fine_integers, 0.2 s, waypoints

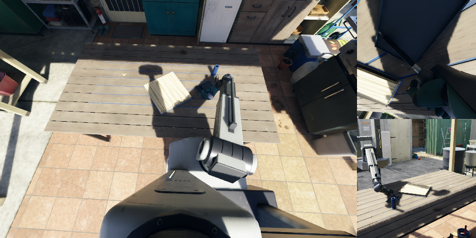R 543 14 57, -35 94 7, -20 0 -98, 0, tips 36 65 102, 18 32 74, 5 29 74, -8 26 68, -20 27 68. Base. Camera 10 172 884, 36 1 -93, 3 -100 0
54261,1443,5687,-15139,-1236,4392,0,3553,6517,10214,1833,3185,7446,515,2907,7394,-830,2602,6832,-1972,2745,6770,0,0,0

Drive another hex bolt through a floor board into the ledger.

54293,1465,5894,-15157,-1274,4426,0,3434,6739,10061,1956,3180,7397,516,2906,7384,-838,2789,5539,-1758,2847,4767,4,12,0
